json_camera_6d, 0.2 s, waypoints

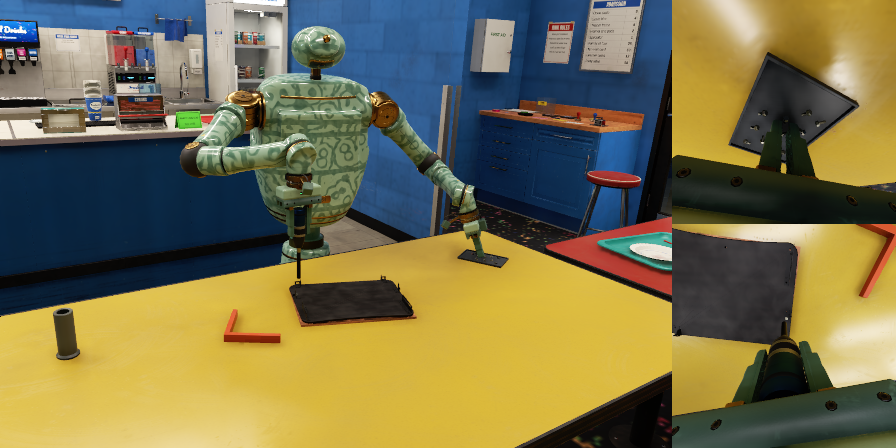R -98 17 1458, -2 96 29, -85 14 -51, 36. L 491 98 1875, 33 93 19, 27 -28 92, 7. Base. Camera 661, 3 -95 -30
{"right": {"position": [-0.098, 0.017, 1.458], "rotation": [0.530, 0.253, -0.810, -0.848, 0.140, -0.511], "gripper": 0.036}, "left": {"position": [0.491, 0.098, 1.875], "rotation": [-0.906, 0.251, 0.340, 0.269, -0.281, 0.922], "gripper": 0.007}, "base": [0.000, 0.000, 0.000]}

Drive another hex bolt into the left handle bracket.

{"right": {"position": [-0.098, 0.016, 1.457], "rotation": [0.529, 0.253, -0.810, -0.848, 0.141, -0.511], "gripper": 0.000}, "left": {"position": [0.491, 0.101, 1.876], "rotation": [-0.903, 0.245, 0.353, 0.284, -0.276, 0.918], "gripper": 0.009}, "base": [0.000, 0.001, 0.000]}
